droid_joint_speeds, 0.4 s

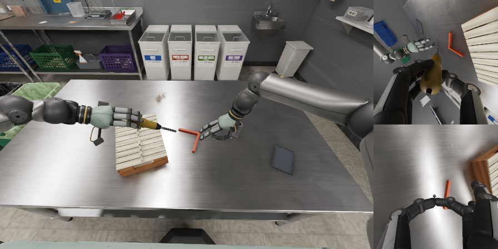R joints 84 38 -94 87 -71 16 52, 548 -132 130, -12 37 -92, 6 93 36, 0, tips 0 -9 129, 23 78 145, 0 5 131, -23 78 145. L joints 115 81 -125 120 -25 27 38, 504 201 289, 28 -82 -50, 36 58 -73, 30, tips 0 19 144, 23 -12 144, 0 -29 146, -23 -14 145. Torso joints 736. Base. Camera 135 3 700, 66 1 -75, 2 -100 0

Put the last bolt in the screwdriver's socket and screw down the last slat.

[-0.09, -0.33, 0.23, -0.28, -0.05, 0.07, 1.66, 1.00, 0.000, 0.000, 0.000, 0.000, 0.000, 0.000, 0.000, 0.000, 0.000, 0.000, 0.000, 0.000, -0.38, -0.24, 0.17, -0.12, 0.33, -0.02, -0.14, 0.88, 0.000, 0.000, 0.000, 0.000, 0.000, 0.000, 0.000, 0.000, 0.000, 0.000, 0.000, 0.000, 0.010, 0.000, 0.000, 0.000]
